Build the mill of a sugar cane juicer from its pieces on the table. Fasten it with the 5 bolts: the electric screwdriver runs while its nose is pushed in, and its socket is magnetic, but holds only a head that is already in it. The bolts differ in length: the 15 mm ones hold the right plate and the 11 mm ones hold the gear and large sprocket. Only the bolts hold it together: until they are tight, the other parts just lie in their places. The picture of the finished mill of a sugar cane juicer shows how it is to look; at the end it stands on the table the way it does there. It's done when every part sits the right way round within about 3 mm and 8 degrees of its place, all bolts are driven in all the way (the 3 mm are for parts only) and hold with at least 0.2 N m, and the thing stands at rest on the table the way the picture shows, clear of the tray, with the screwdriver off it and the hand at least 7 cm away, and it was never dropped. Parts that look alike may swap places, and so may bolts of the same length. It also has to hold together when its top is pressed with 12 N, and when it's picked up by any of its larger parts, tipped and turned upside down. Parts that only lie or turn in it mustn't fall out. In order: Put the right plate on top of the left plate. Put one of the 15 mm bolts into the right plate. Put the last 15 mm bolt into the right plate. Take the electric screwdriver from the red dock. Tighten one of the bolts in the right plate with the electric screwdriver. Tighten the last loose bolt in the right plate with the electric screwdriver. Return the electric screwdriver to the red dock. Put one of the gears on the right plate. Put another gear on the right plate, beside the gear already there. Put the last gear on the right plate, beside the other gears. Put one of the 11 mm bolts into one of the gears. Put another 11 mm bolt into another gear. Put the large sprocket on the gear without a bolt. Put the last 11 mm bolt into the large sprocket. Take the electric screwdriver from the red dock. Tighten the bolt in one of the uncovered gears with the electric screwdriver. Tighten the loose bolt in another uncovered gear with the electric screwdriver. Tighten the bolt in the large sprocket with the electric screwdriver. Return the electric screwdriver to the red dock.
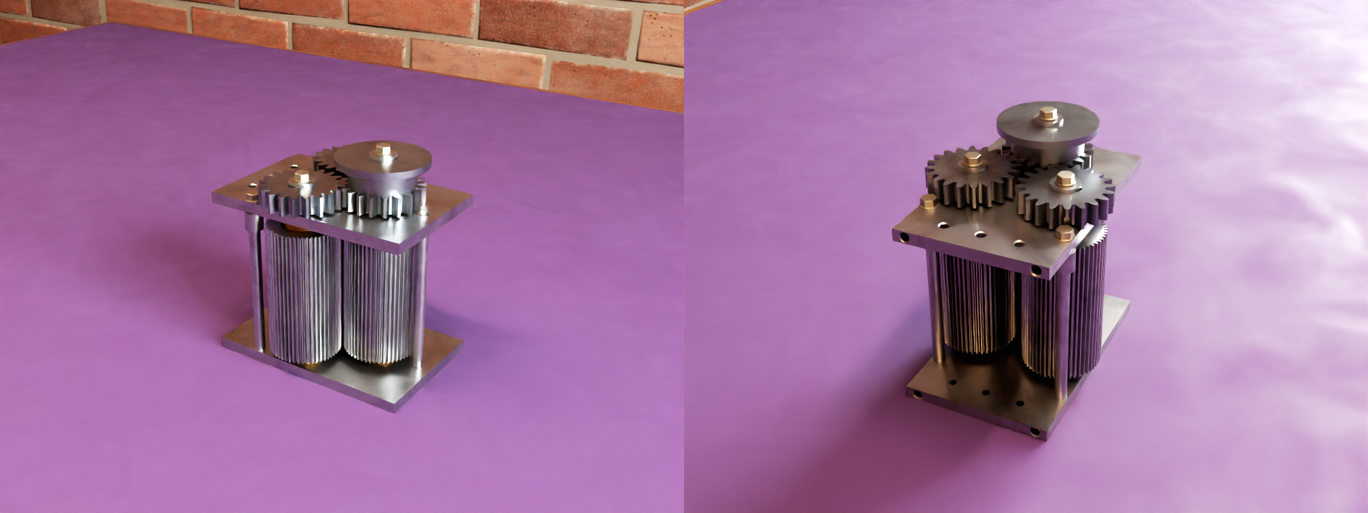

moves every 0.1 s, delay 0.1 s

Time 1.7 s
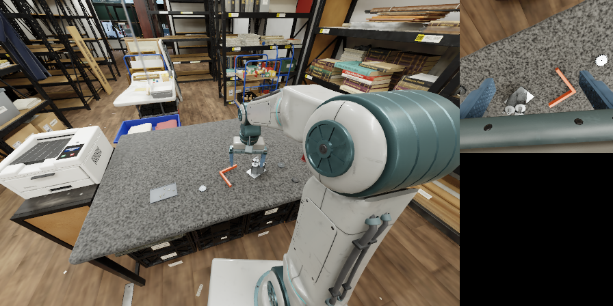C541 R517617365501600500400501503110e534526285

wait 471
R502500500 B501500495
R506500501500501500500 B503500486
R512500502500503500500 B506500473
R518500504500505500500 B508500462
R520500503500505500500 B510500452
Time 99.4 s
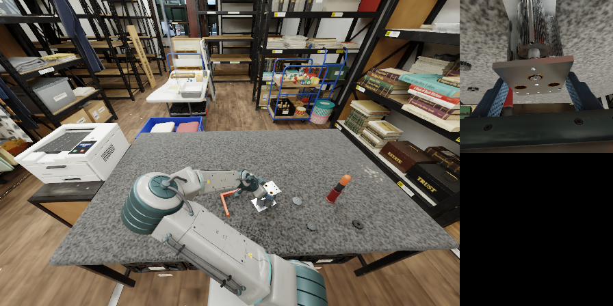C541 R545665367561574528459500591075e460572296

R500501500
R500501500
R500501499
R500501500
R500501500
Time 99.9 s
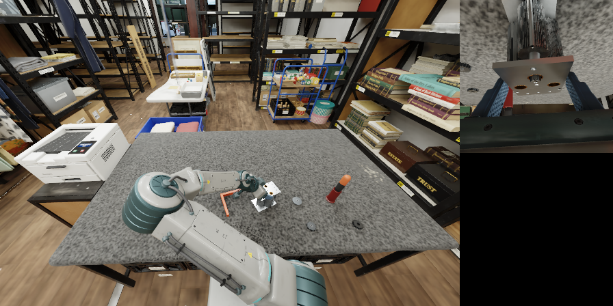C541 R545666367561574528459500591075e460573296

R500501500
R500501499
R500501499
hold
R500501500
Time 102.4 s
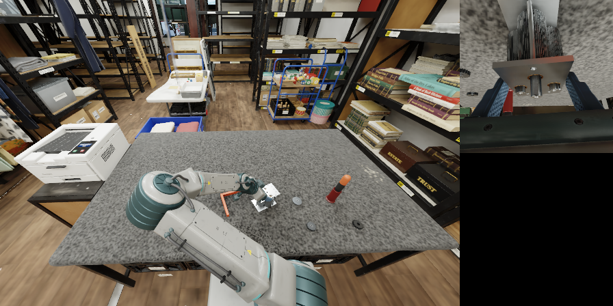C541 R545670367561574528459500591075e460575299

hold
hold
R500500500
hold
hold
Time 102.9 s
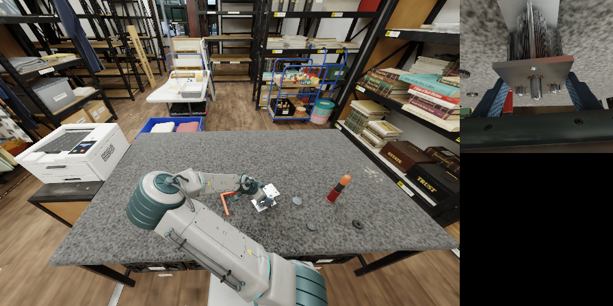C541 R545671367561574528459500591075e460575299

hold
hold
Re505495502
hold
hold
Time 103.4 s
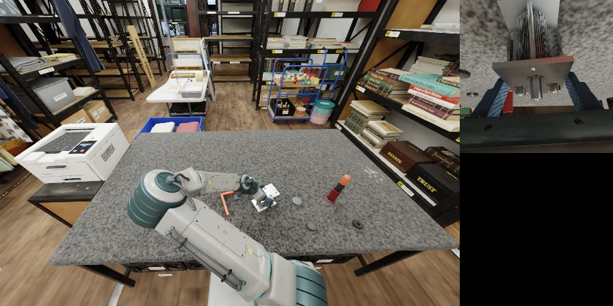C541 R545671367561574528459500591075e461574300

hold
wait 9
R500499499500500500514
R500500500499500500507
hold
hold
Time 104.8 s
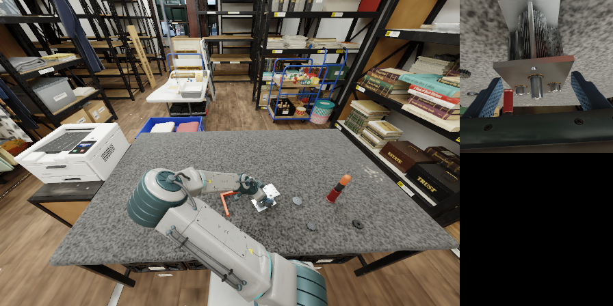C541 R545670367561574528459500591087e461573300

hold
hold
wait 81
R501498500
R501491499
R501483498
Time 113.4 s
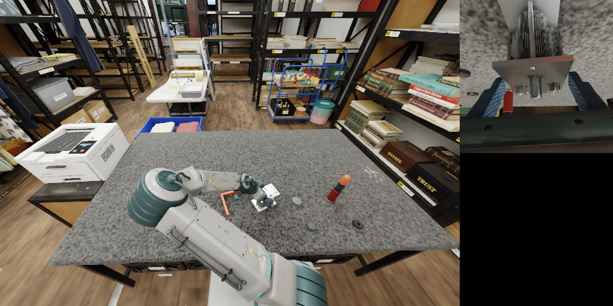C541 R545670367561574527459501591082e461573300

R499475499
R496473500500500501460
R489479500500498502460
R481489500499496502460
R470498500498494503474
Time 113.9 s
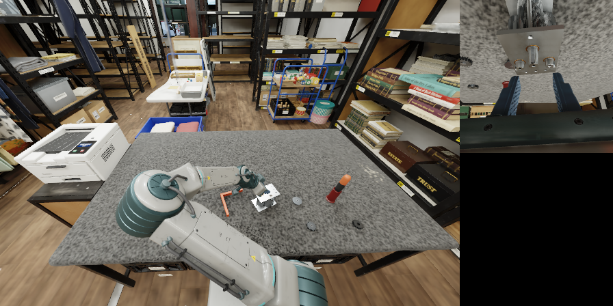C541 R542659367559575529457500590042e462567293

R461503500497493505500
R453506500497491506500
R449507500496490506500
R445507501495490506500
R446506500495490507500
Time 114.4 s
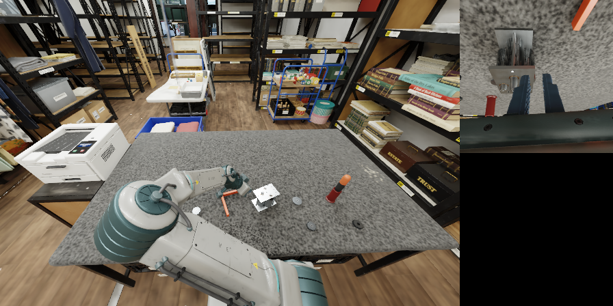C541 R520661367548582532444501583016e463563283

R447506499495490507500
R449506498495490507500
R448507499495490506500
R447507500495490506500e501499498
R447507501494490506500
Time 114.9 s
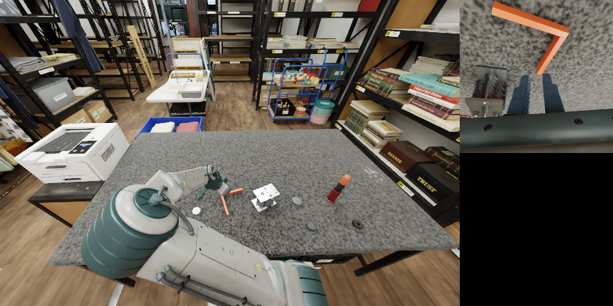C541 R493664366533589532430501572016e464559278

R447507502494490506500
R448506502494489505500
R448505500494489505500
R448505499493490505500
R448506500493490505500e496508509
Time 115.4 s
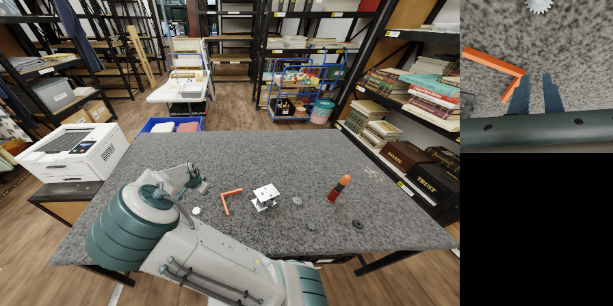C541 R466667367520594527418501558016e464560280

R447506500493490505500
R447506499493490505500
R448506499493490504500
R449506499493490504500
R448506498493490504500
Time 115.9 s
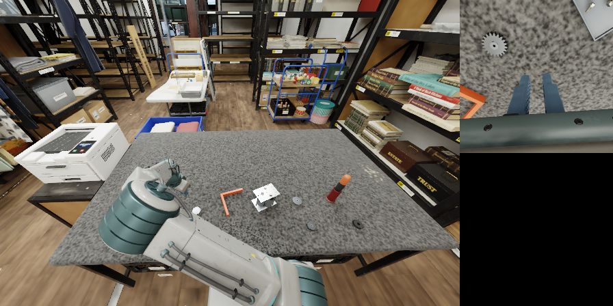C541 R436671366508598516409501541016e461567288

R448505499493490504500
R448505500493489503500e490527518
R449506500493490502500
R453508499493491502500
R460511499494492502500
